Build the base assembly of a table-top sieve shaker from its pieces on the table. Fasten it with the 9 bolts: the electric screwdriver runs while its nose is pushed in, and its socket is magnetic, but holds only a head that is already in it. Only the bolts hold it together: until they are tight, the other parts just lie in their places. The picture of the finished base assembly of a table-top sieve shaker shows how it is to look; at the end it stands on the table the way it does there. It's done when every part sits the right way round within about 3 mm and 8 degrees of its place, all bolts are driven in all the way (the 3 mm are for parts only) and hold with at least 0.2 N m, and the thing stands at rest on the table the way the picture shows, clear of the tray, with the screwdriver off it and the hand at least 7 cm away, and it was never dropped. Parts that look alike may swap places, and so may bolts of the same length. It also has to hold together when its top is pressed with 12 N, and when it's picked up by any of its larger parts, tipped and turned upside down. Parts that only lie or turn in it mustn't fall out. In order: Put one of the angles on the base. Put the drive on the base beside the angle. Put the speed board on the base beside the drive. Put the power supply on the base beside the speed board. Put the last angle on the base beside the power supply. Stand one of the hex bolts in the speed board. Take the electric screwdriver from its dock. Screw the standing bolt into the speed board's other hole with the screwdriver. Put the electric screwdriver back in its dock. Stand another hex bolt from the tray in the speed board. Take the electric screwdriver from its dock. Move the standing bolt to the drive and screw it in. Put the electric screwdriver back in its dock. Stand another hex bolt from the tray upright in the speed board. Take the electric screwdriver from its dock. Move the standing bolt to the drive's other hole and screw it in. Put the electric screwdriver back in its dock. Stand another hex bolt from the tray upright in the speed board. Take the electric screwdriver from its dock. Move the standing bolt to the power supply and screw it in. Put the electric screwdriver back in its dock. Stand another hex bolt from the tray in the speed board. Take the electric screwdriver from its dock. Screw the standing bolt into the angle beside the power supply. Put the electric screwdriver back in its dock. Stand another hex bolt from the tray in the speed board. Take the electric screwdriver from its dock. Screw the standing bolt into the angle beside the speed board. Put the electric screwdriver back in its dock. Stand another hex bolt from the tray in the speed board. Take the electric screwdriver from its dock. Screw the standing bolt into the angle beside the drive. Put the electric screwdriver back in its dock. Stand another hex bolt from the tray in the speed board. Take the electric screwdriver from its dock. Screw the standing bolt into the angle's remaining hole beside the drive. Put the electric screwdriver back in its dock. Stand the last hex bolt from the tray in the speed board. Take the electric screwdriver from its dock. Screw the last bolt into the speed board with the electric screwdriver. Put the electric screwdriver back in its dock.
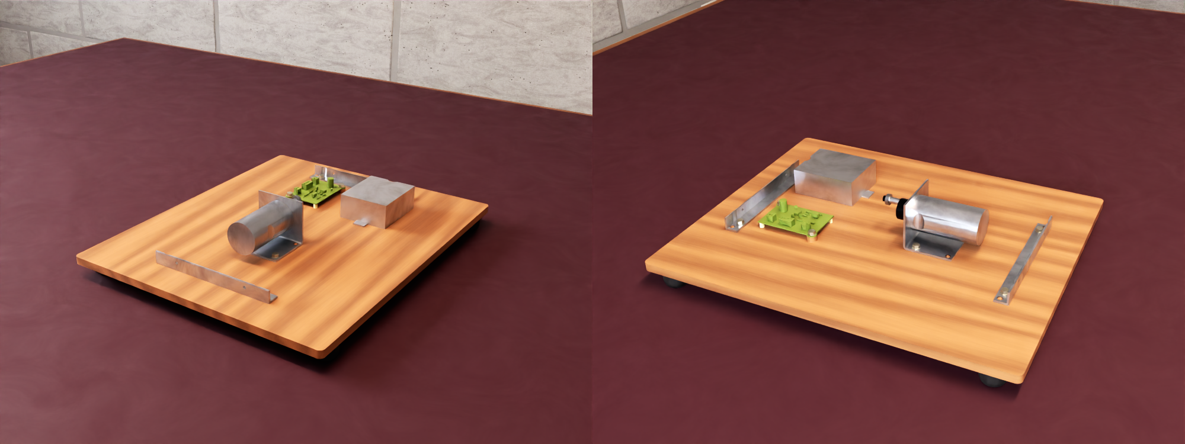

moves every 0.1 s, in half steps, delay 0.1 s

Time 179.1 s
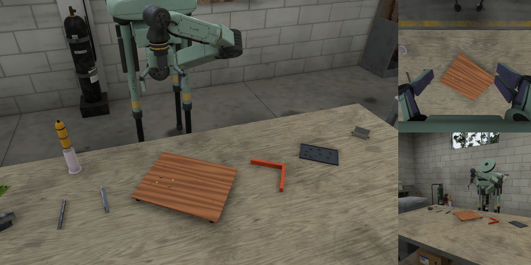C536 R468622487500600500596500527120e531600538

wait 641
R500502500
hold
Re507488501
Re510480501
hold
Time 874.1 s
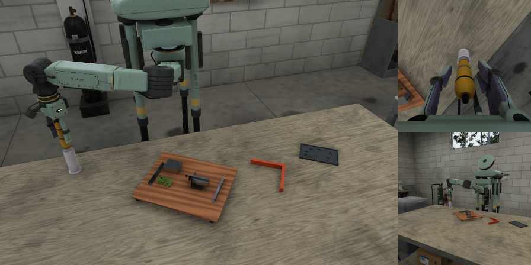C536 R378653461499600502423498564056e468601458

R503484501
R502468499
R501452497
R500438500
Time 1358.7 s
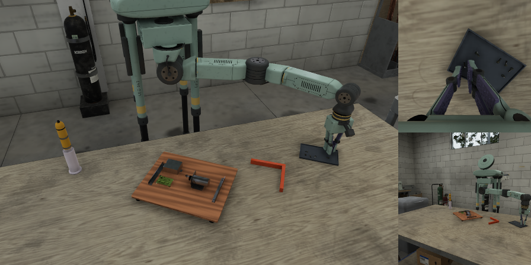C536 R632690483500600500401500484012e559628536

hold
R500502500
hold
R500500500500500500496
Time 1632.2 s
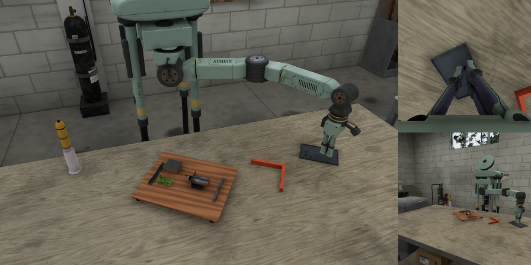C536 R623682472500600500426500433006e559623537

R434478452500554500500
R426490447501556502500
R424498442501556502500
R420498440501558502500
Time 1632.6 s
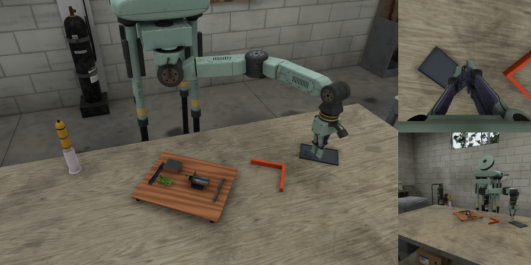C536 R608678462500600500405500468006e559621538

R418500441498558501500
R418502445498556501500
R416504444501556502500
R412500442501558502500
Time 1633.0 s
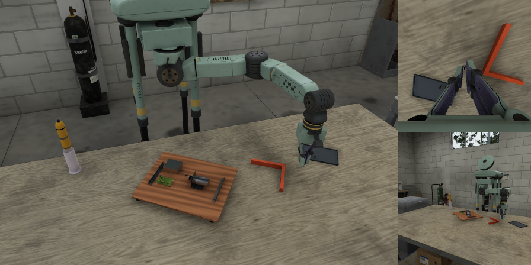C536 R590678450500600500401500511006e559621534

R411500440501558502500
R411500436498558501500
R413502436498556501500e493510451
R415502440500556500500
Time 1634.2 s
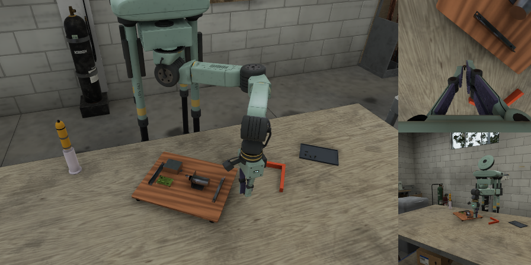C536 R531679411500600501490499599006e548622500

R415494443498554501500
R421502450500550500500
R430510457500542500500
R447514468498530501500
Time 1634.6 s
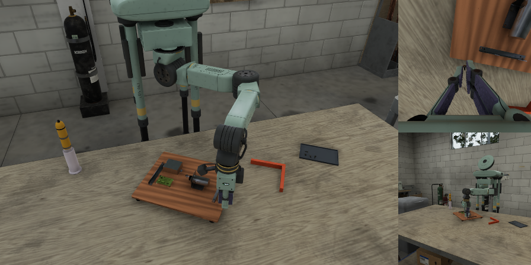C536 R515679401500600501524499597006e539622486

R465514479498520501500
R481514488
R492512493
hold
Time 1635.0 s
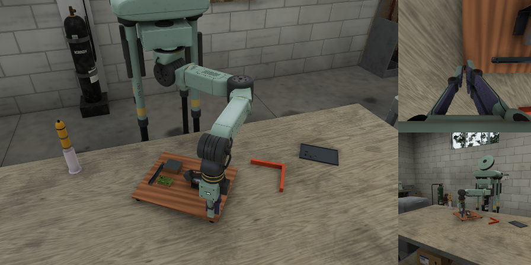C536 R508682397499600500536500593006e536624483

hold
R500500500500502500500
hold
hold
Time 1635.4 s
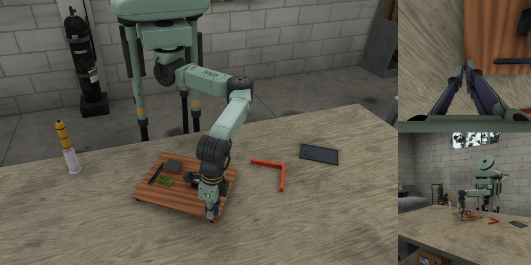C536 R508682397499600500536500593006e536624483

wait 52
R501506502
R502514503500498500500
R501516502
R500512500
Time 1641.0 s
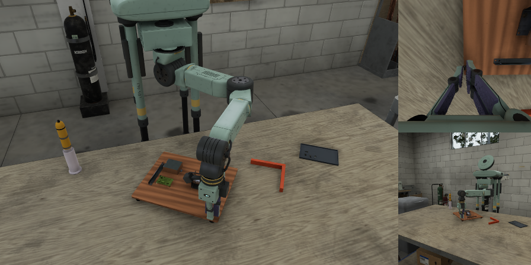C536 R508684397499600500536500593006e536625483

R500508500
R499506498
R499504498
R500504500
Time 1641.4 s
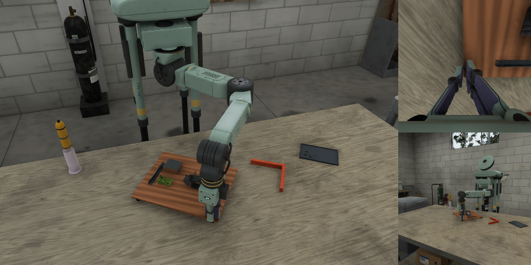C536 R508686397499600500536500593006e536626483

R501504502
R501502502500500500507
hold
hold
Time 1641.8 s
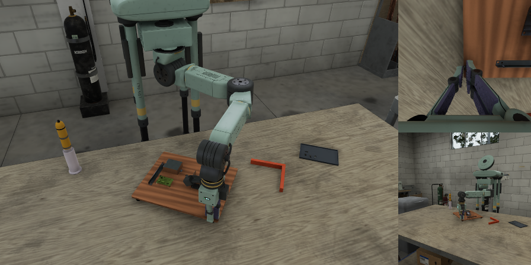C536 R508686397499600500536500593009e536626483

R500502500
hold
R500498500
R500494500
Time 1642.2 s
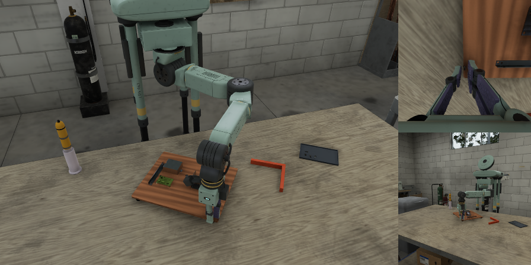C536 R508686397500600500536500593014e536626483

R500488500500494500500
R501484502500488500500
R501486502500474500500
R503488501500458500500
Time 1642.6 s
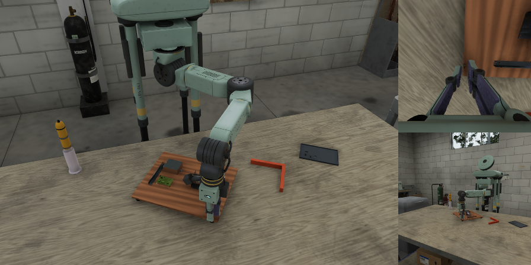C536 R508683398500600500526500597014e536624484

R502492499500440500500
R502494499500426500500
R500498500500418500500e500504500
R500500500500416500500
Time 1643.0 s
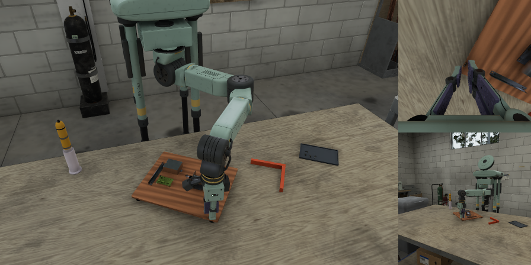C536 R509682397499600500474500596014e536624484

R500502500500414500500
R502500499500414500500
R500502500500416500500
R502502499500416500500
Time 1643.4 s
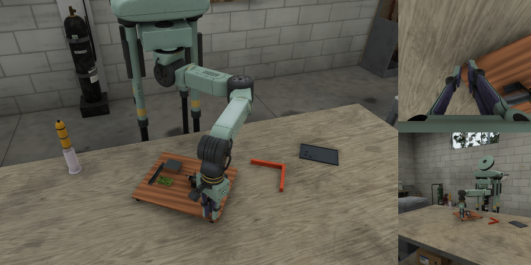C536 R509683397500600500416500554014e536623484

R502500499500416500500
R502500499500416500500
R501500502500414500500
R501502502500414500500
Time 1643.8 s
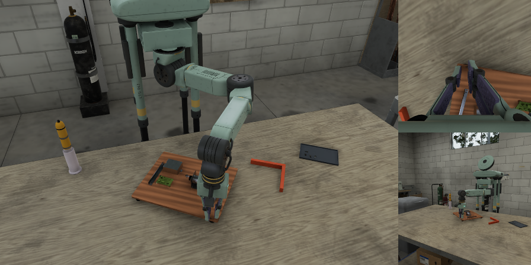C536 R509682397500600500400500501014e536622484

R500502500500414500500
R502500499500416500500e499502498
R502500499500416500500
R500500500500414500500
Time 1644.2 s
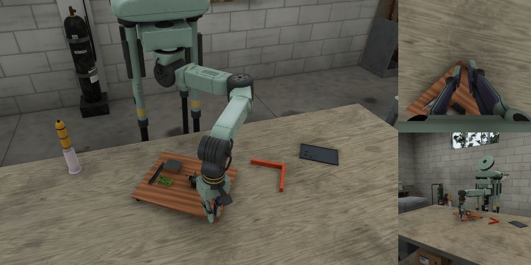C536 R509683397500600500424500435014e536622484

R500498500500422500500
R500498500500432500500
R502500499500450500500
R502502499500466500500
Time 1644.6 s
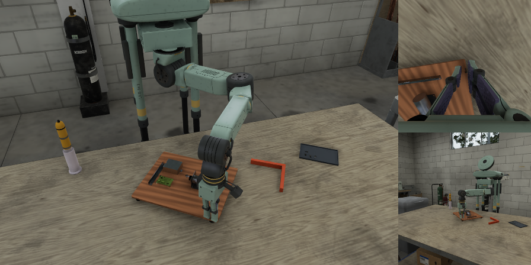C536 R509682397500600500458500409014e536621484

R500502500498482497500
R500502500497494490500
R498500501496500484500
R494500501493500479500
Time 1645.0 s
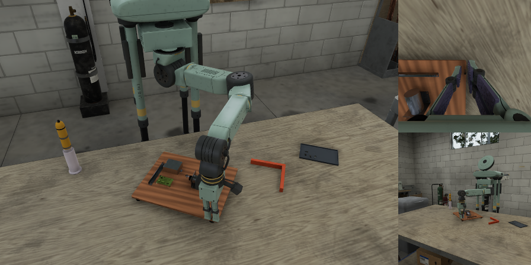C536 R509683397507600498465500406014e536619484

R492500502489500472500
R495502503487500466500
R494502501488500463500
R494502501489500465500e484482484
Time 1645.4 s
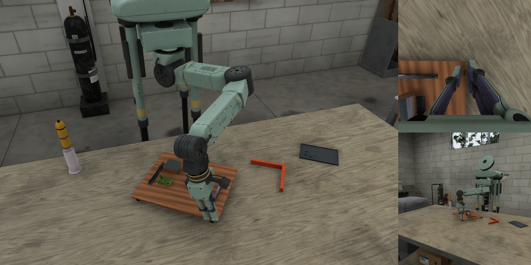C536 R508683398533593488466500406014e533614483

R495504503488500463500
R495506503486500464500
R494506501486500464500
R492504502488500463500
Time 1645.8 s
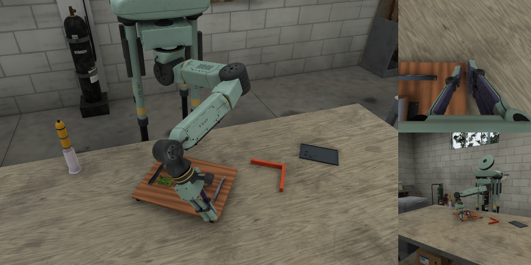C536 R507684398557579479466500406014e529611478

R493504504488500463500
R494504501488500463500
R492506502488500463500
R492506502486500464500
